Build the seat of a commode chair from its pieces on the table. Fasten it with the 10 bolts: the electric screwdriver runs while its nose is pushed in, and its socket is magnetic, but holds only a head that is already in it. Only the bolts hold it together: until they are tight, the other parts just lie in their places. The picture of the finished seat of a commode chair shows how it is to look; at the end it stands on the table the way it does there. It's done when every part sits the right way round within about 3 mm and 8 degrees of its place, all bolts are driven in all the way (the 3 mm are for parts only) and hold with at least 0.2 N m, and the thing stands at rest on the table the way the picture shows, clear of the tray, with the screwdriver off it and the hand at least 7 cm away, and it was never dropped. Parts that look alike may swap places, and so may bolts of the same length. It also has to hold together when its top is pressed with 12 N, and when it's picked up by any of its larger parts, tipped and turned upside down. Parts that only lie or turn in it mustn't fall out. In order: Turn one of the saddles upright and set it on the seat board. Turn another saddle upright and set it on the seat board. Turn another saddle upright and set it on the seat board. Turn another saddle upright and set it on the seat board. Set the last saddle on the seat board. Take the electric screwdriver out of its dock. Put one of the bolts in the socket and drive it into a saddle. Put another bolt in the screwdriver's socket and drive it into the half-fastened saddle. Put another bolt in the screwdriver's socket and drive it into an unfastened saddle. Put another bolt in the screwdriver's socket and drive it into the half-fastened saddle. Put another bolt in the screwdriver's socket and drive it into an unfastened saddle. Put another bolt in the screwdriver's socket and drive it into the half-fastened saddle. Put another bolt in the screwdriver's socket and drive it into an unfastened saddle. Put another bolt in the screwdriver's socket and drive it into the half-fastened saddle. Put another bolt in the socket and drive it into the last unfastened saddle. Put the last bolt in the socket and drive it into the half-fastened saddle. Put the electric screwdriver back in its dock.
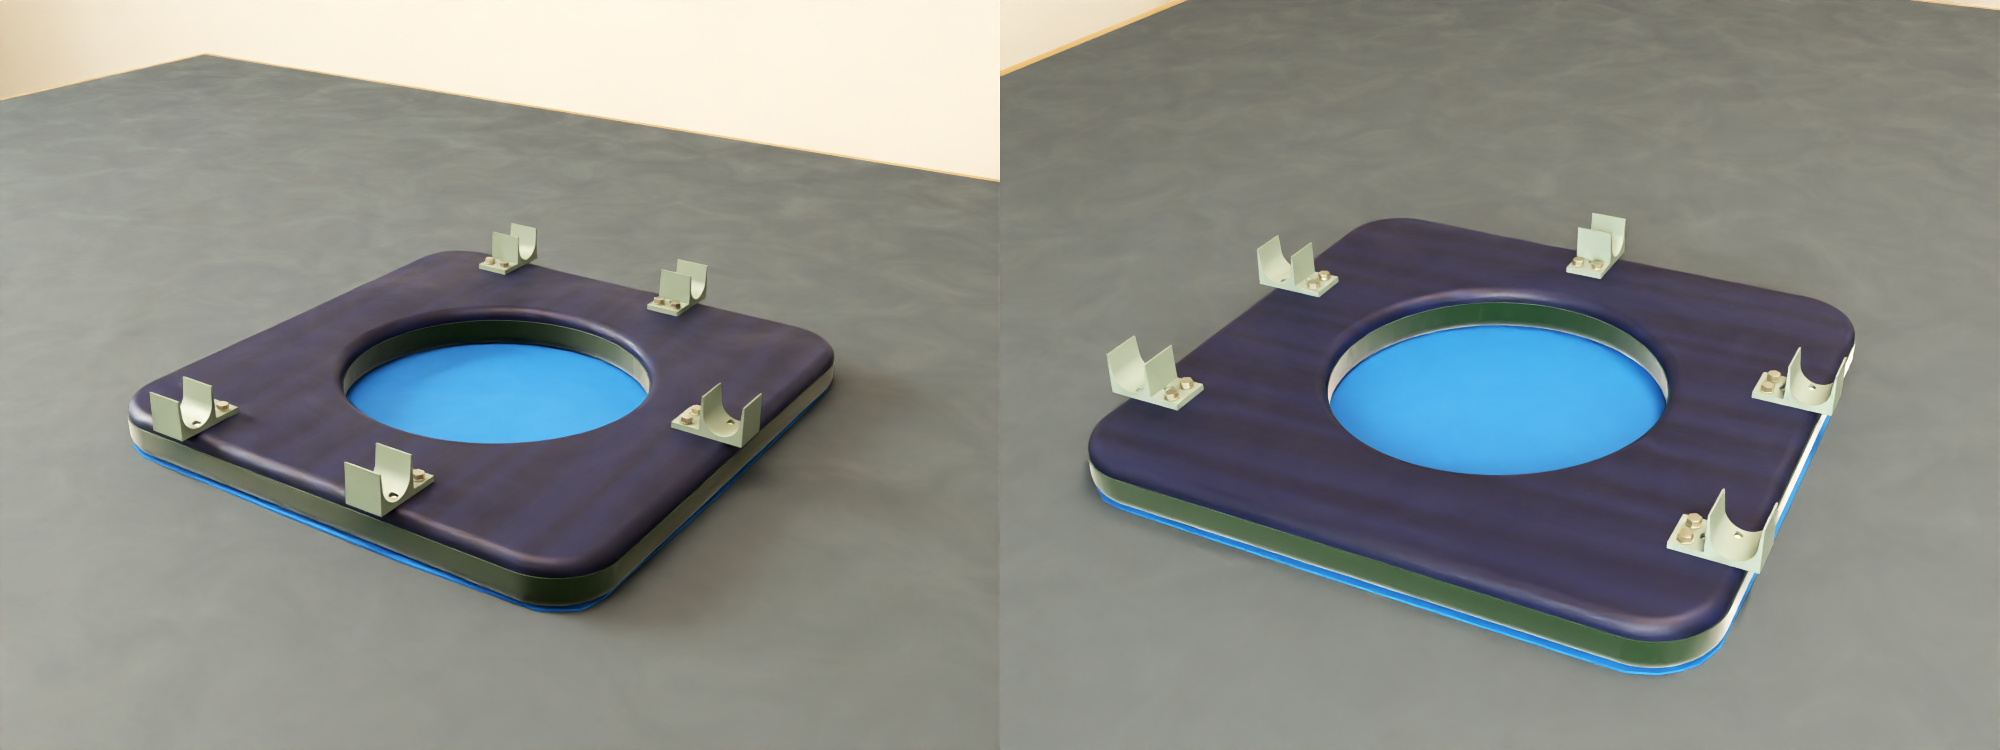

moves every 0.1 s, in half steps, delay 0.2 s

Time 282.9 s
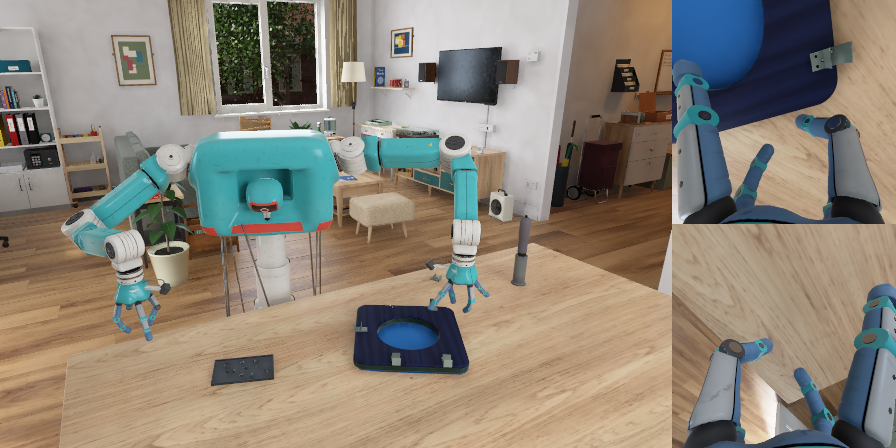C518 R376650503500600501421501438037t500475623i596500609m500526623r406500611e322603556 L585656540499600500458499591038t500526623i596500609m500474623r406500610e588560596

R486496515500506500500 L496498471500506500500 B506520532
R479498518500508500500 L494498465500508500500 B503522521
R473498520500508500500 L490496460500508500500 B501523512
R471496519500508500500 L487494460500508500500 B499524506
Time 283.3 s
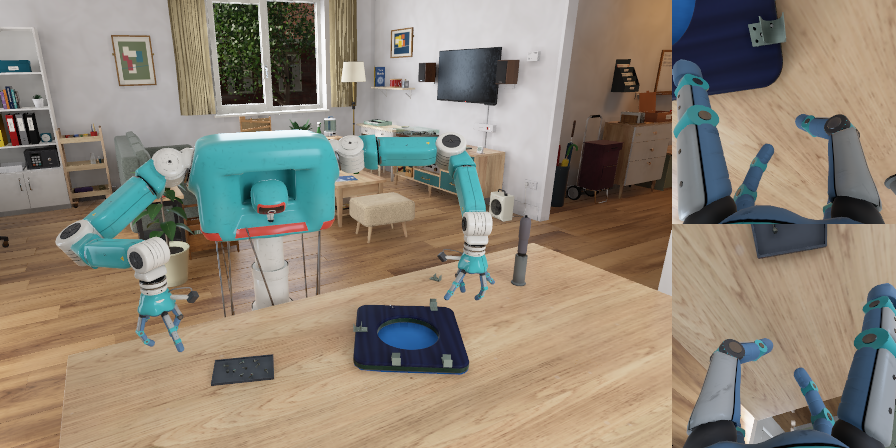C518 R393650490500600501429500429037t500475623i596500609m500526623r406500611e332604530 L596657554499600500447499585038t500526623i596500609m500474623r406500610e588563614

R473496517500508500500 L489496466499508498500
R479496515499506498500 L491498472500506497500
R487496510 L494496482500504500500
L498496497
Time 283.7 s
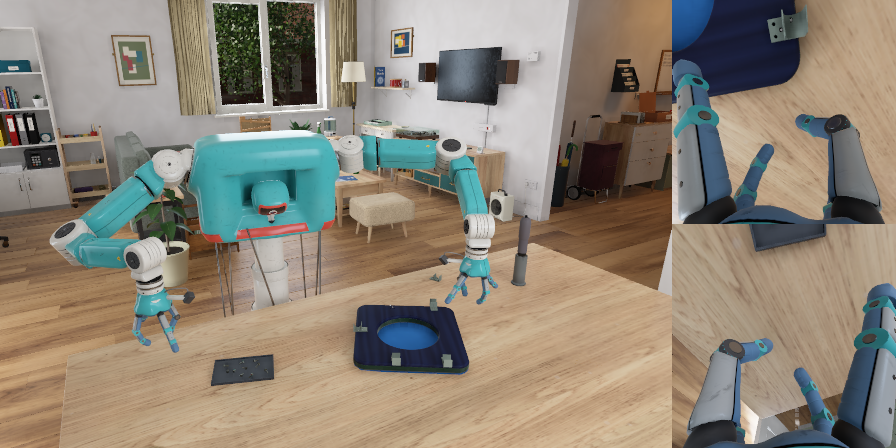C518 R389650492500600501427500432037t500475623i596500609m500526623r406500611e329603530 L595656547500600500451500587038t500526623i596500609m500474623r406500610e588565610

R501498502 L501498504500500500500
L501498504
R502496499
hold
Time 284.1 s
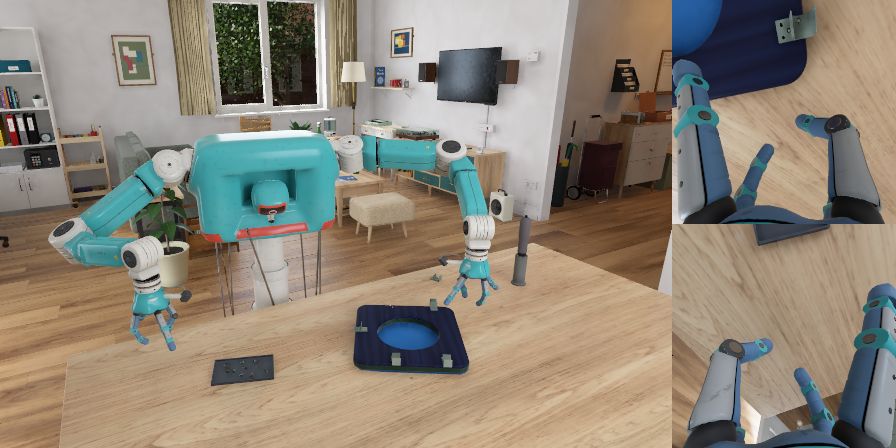C518 R388650493500600500426500433037t500475623i596500609m500526623r406500611e327603533 L594656546499600500452499588038t500526623i596500609m500474623r406500610e587566608

R501496502
hold
B500500500
hold
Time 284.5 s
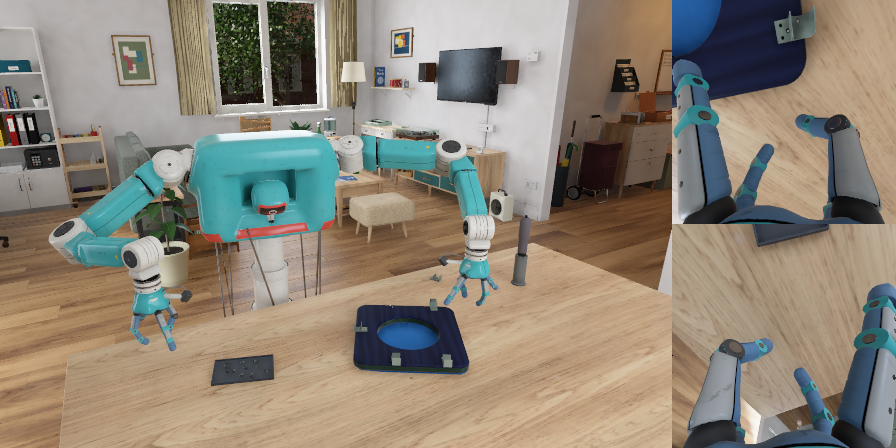C518 R388650493500600500426500433037t500475623i596500609m500526623r406500611e328603532 L594656546499600501452499588038t500526623i596500609m500474623r406500610e587566608

hold
R500496503 L499496508
hold
hold
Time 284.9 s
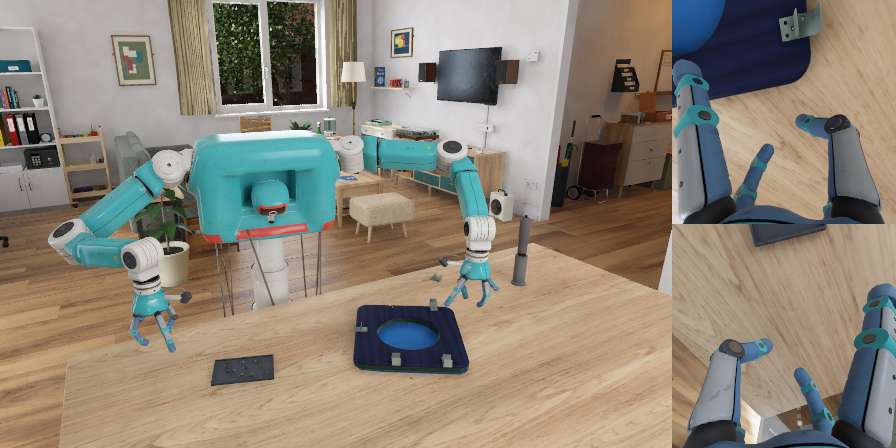C518 R388650492500600500426500433037t500475623i596500609m500526623r406500611e327603532 L594656545499600501452499588038t500526623i596500609m500474623r406500610e588566607

hold
L500496500
R501494504
R520496500500494500500 L496486511500498500500
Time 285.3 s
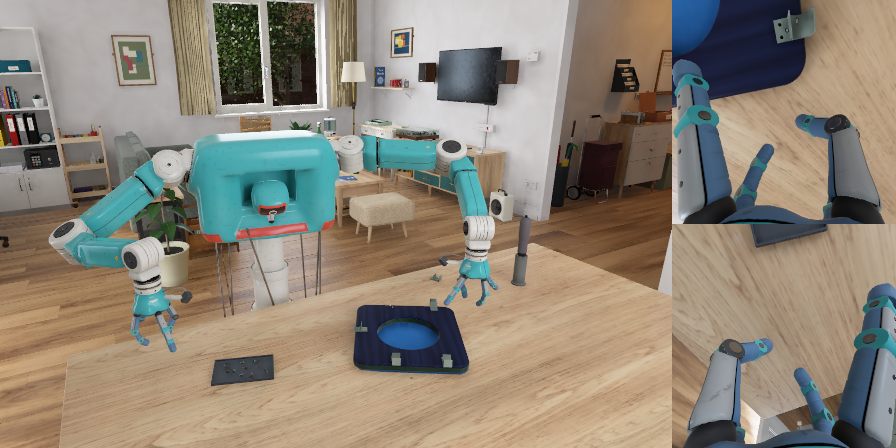C518 R389651492500600500426500433037t500475623i596500609m500526623r406500611e328603532 L595657546499600501452499588038t500526623i596500609m500474623r406500610e587566608

R550496493500488500500 L495476526500496500500t500503500m500496500
R574496490500484500500 L492478553500492500500t500507500m500493500
R589498489500480500500 L487486577500486500500
R594498490498478501500 L485492588500484500500
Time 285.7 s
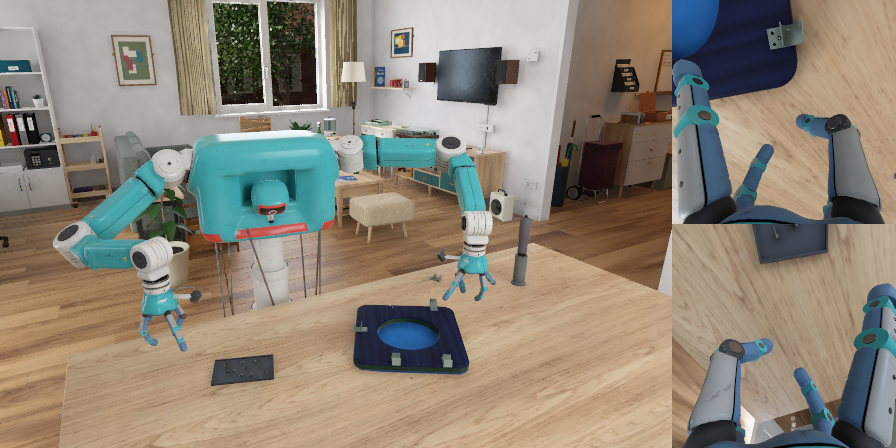C518 R396650491500600501430501428037t500475623i596500609m500526623r406500611e332604529 L594653550500600500450499586041t500527623i596500609m500473623r406500610e588564611

R596496489498478501500 L485496591500486500500
R595496487500478500500 L485498591500486500500
R589496489499478498500 L485498591500484500500
R574496493499482498500 L485498591501484502500
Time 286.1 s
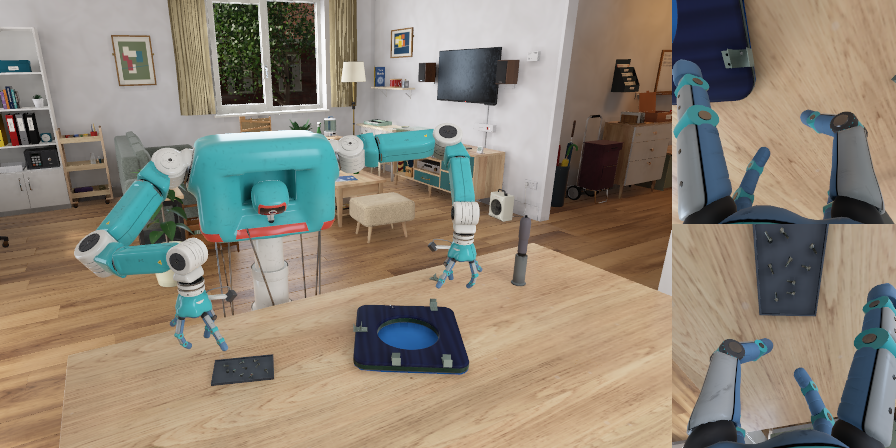C518 R420651488499600501445500416037t500475623i596500609m500526623r406500611e355607518 L590653572500600500439500579052t500533623i596500609m500468623r406500610e588554629

R555498494500488500500 L487496590501486502500
R532498496500492500500 L487496590500486500500
R510496500 L484498589500484500500
L484500589500484500500
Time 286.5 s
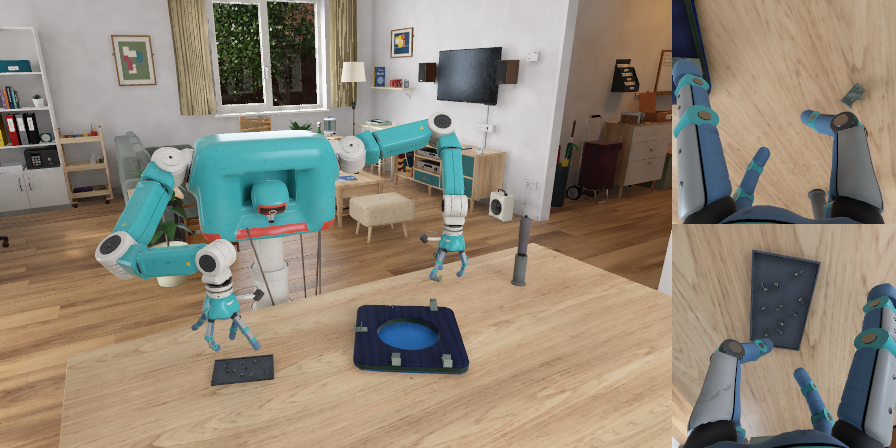C518 R432651487499600501454500411037t500475623i596500609m500526623r406500611e365606515 L588653589500600501431500573052t500533623i596500609m500467623r406500610e585548639

L487502590500486500500
L487510584500486500500
L489518573500488500500
L492530546500492500500
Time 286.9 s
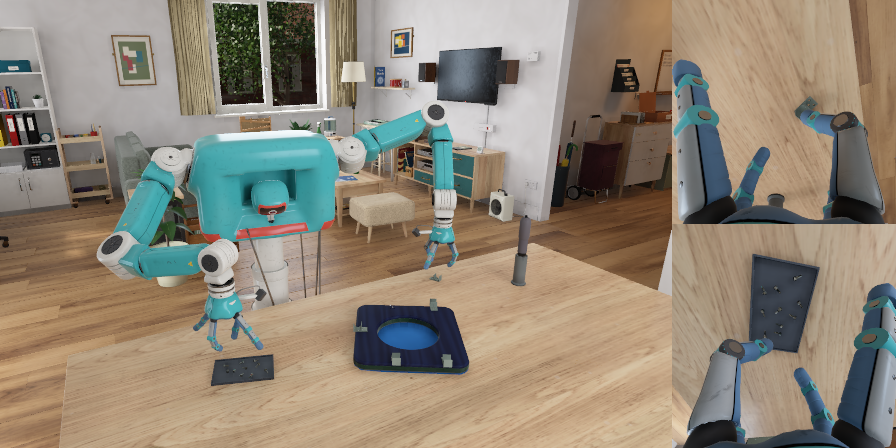C518 R432651487499600500454500411037t500475623i596500609m500526623r406500611e366606515 L585654609500600500423500564052t500533623i596500609m500467623r406500610e580540648

L496536515
L498524501
hold
hold
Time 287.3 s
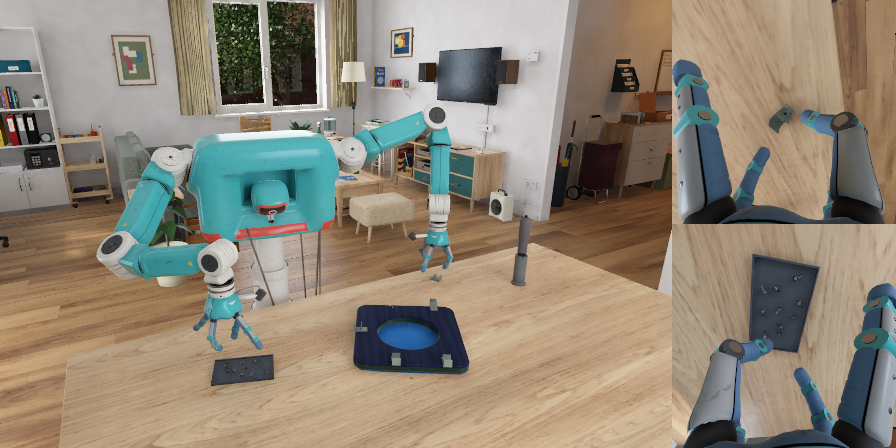C518 R432651487500600500454500411037t500475623i596500609m500526623r406500611e366606515 L583661617500600500420500560052t500533623i596500609m500467623r406500610e581541648

hold
hold
hold
hold
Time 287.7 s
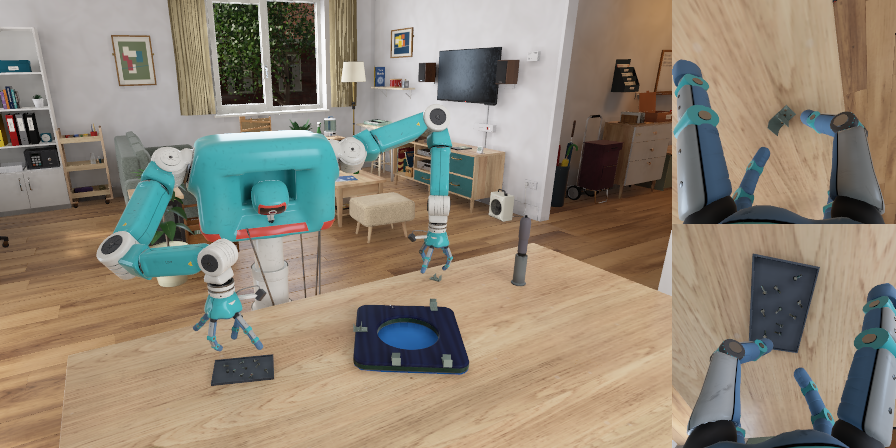C518 R432651487500600500454500411037t500475623i596500609m500526623r406500611e366606515 L583661617500600501420500560052t500533623i596500609m500467623r406500610e581542648

hold
hold
hold
hold
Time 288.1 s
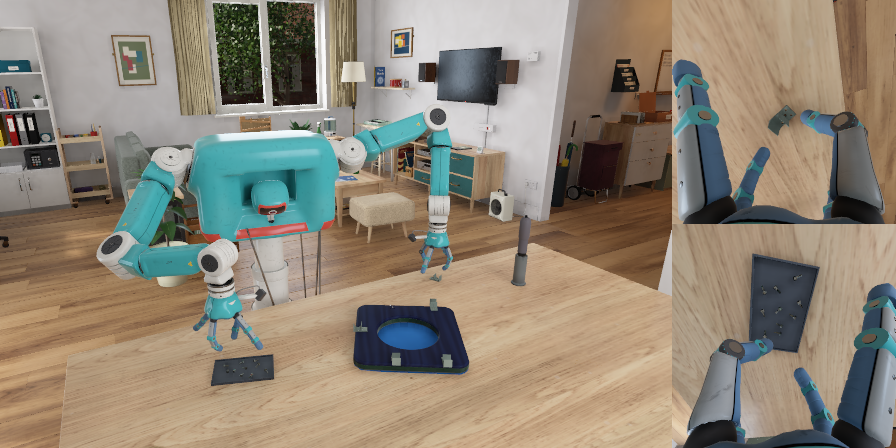C518 R432651487500600500454500411037t500475623i596500609m500526623r406500611e366606515 L583661617500600501420500560052t500533623i596500609m500467623r406500610e581542648

hold
hold
hold
hold
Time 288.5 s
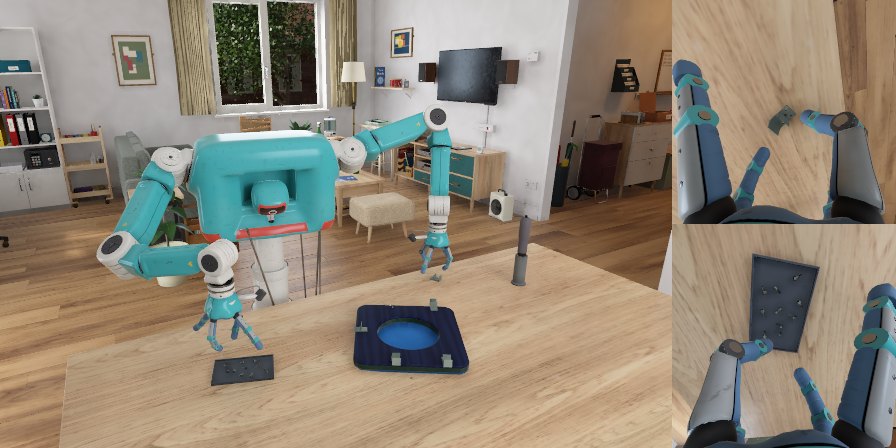C518 R432651487500600500454500411037t500475623i596500609m500526623r406500611e366606515 L583661617500600500420500560052t500533623i596500609m500467623r406500610e581542648

hold
hold
hold
hold
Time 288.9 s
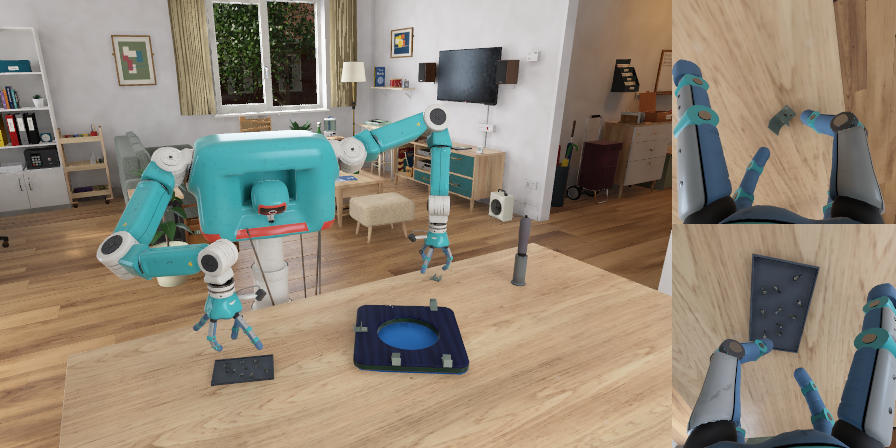C518 R432651487500600500454500411037t500475623i596500609m500526623r406500611e366606515 L583661617500600501420500560052t500533623i596500609m500467623r406500610e581542648

hold
hold
hold
hold
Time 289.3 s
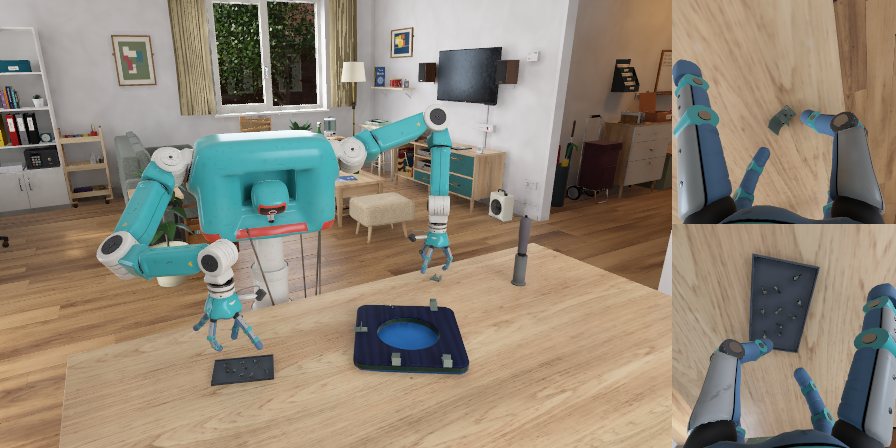C518 R432651487500600500454500411037t500475623i596500609m500526623r406500611e366606515 L583661617500600501420500560052t500533623i596500609m500467623r406500610e581542648

hold
hold
hold
L503502500
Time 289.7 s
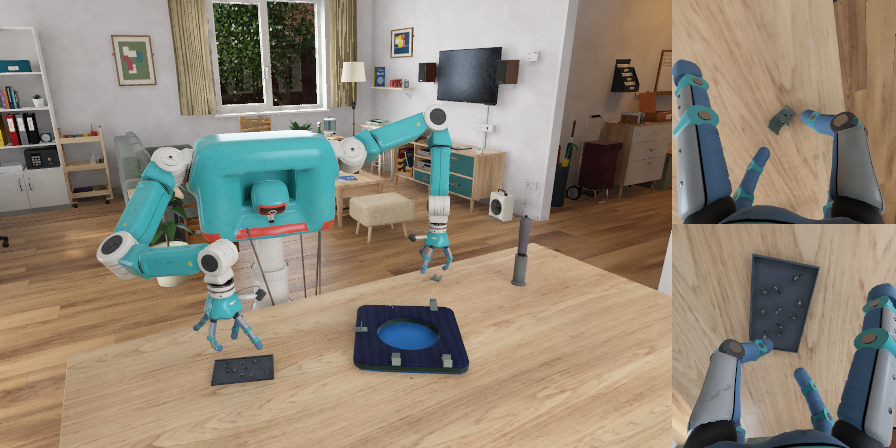C518 R432651487500600500454500411037t500475623i596500609m500526623r406500611e366606515 L583661617500600501420500560052t500533623i596500609m500467623r406500610e581542648

L508510497498502501500
L510518493
L510524493500502500500
L506524495
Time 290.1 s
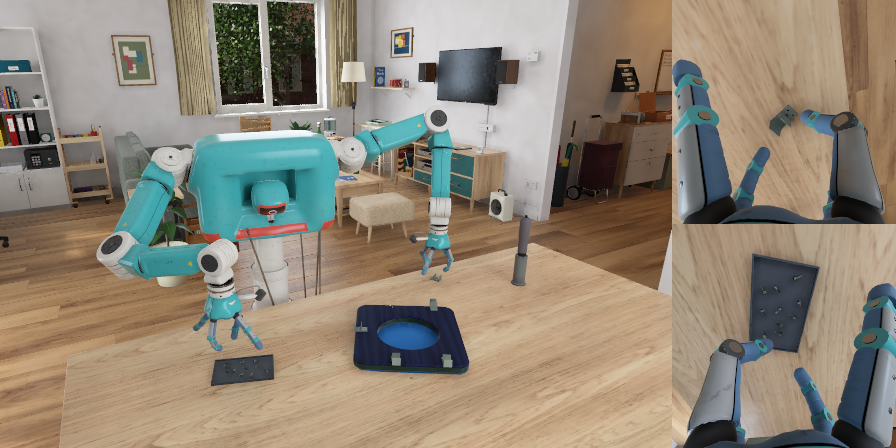C518 R432651487500600500454500411037t500475623i596500609m500526623r406500611e366606515 L584663616500600500421500561052t500533623i596500609m500467623r406500610e582543647

L502520499
L498516501
L500512500
L500506500
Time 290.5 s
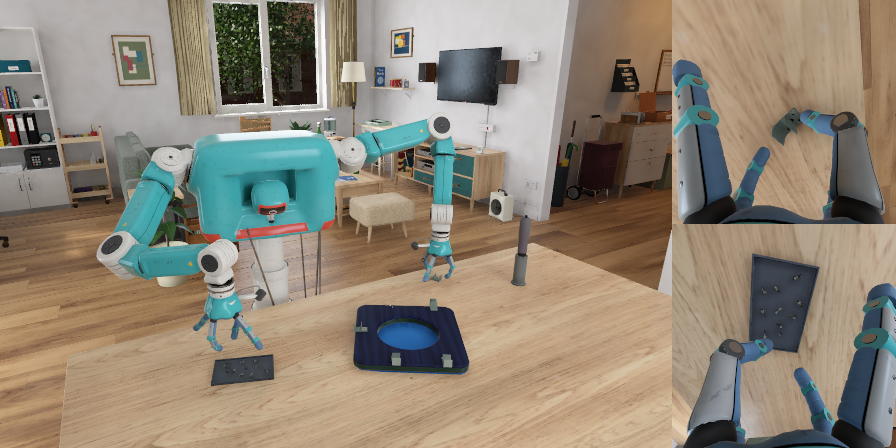C518 R432651487500600500454500411037t500475623i596500609m500526623r406500611e366606515 L585669615500600500421500561052t500533623i596500609m500467623r406500610e584549644

L501500502
hold
hold
hold
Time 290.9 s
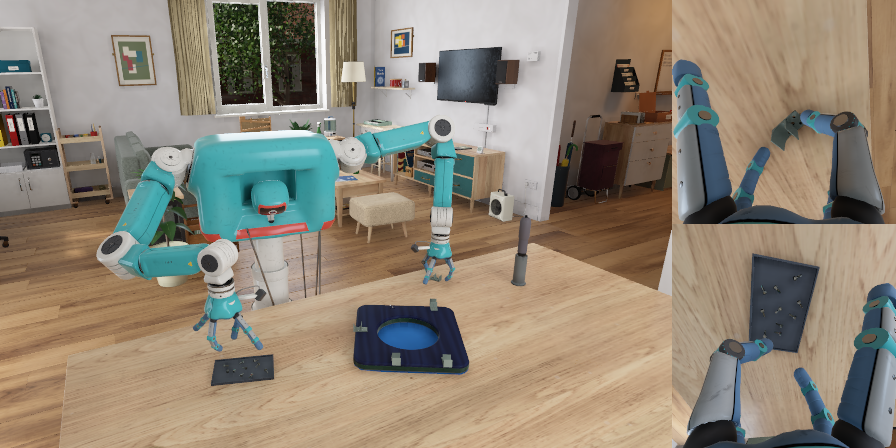C518 R432651487500600500454500411037t500475623i596500609m500526623r406500611e366606515 L585670615500600500421500561052t500533623i596500609m500467623r406500610e584550643

hold
hold
hold
hold
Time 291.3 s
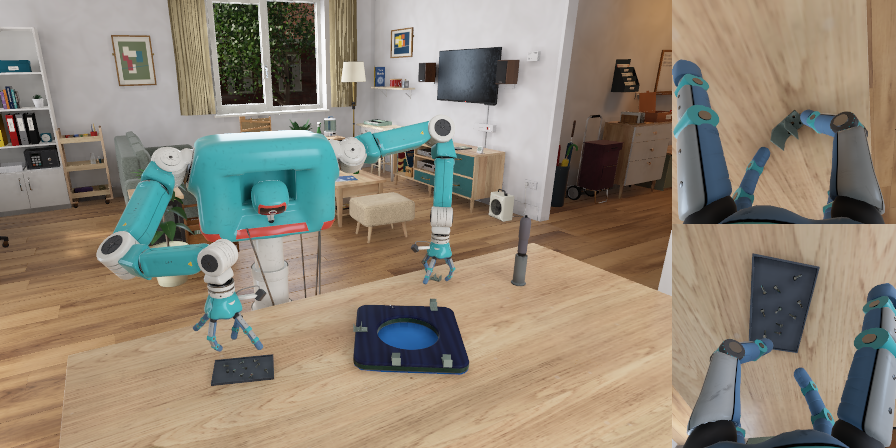C518 R432651487500600500454500411037t500475623i596500609m500526623r406500611e366606515 L585670615500600500421500561052t500533623i596500609m500467623r406500610e584550643

hold
hold
hold
hold
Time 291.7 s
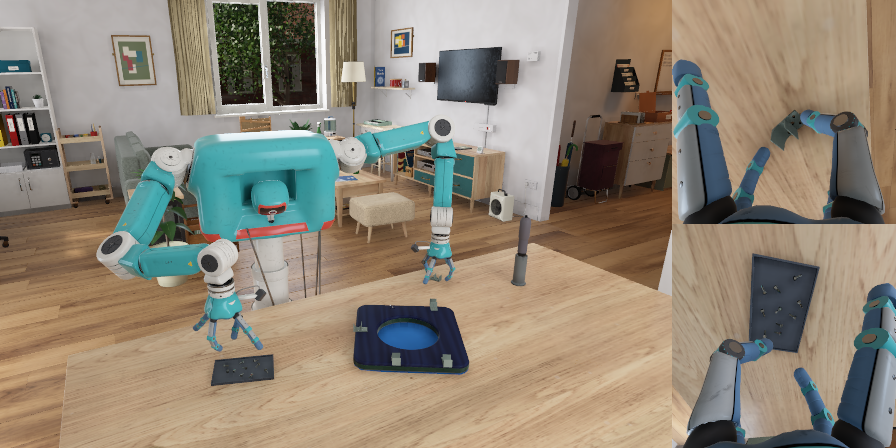C518 R432651487500600500454500411037t500475623i596500609m500526623r406500611e366606515 L586670615500600500421500561052t500533623i596500609m500467623r406500610e584550643

hold
hold
Lt500495500m500506500r498500498
hold
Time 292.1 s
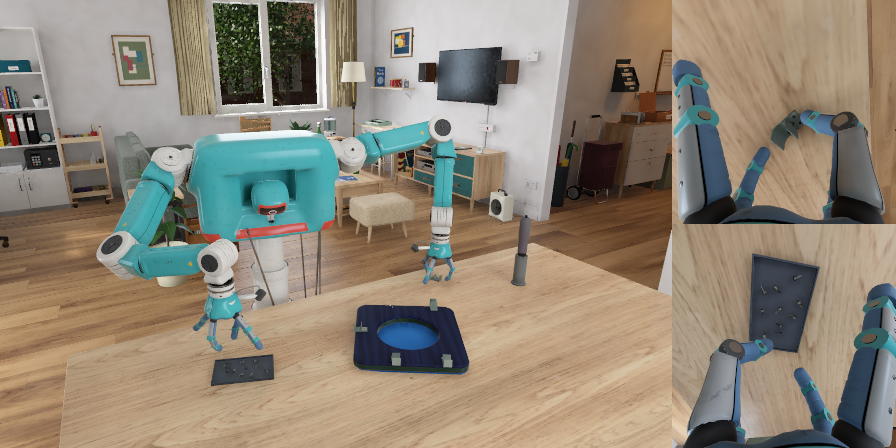C518 R432651487500600500454500411037t500475623i596500609m500526623r406500611e366606515 L586670615500600500421500561052t500533623i596500609m500467623r406500610e584550643

hold
Lt500496500m500506500
Lt500496500m500506500
Lt500496500m500506499
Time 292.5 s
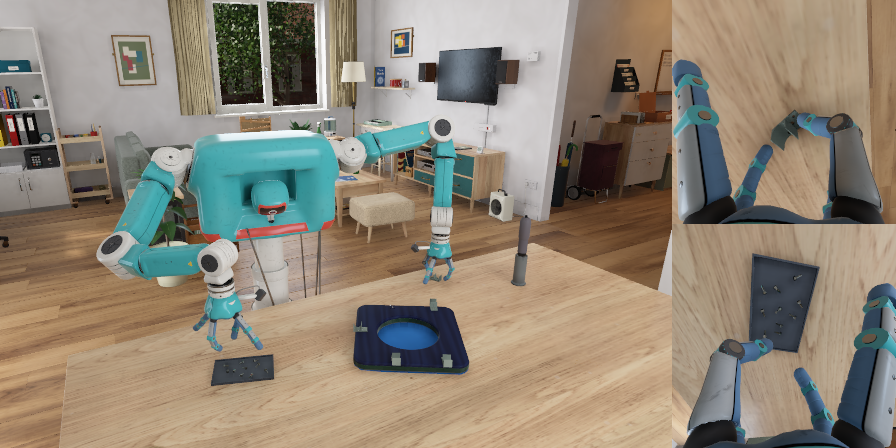C518 R432651487500600500454500411037t500475623i596500609m500526623r406500611e366606515 L586670615500600500421500561042t500528623i596500609m500473623r406500611e584550643

Lt500496500m500506499
Lt500496500m500506500
Lt500496500
Lt500496500m500504500
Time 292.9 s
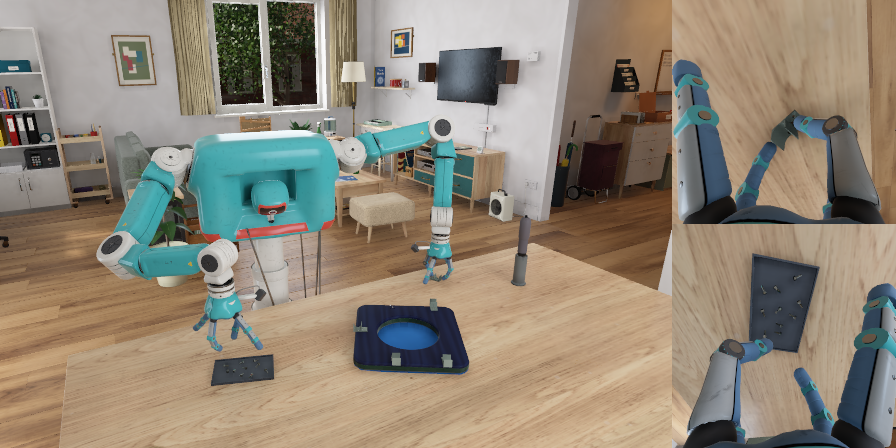C518 R432651487500600500454500411037t500475623i596500609m500526623r406500611e366606515 L586670615500600500421500561030t500523623i596500609m500479623r406500611e584550643

Lt500496500m500505500
Lt500496500m500505500
Lt500496500m500505500
Lt500499500m500503499
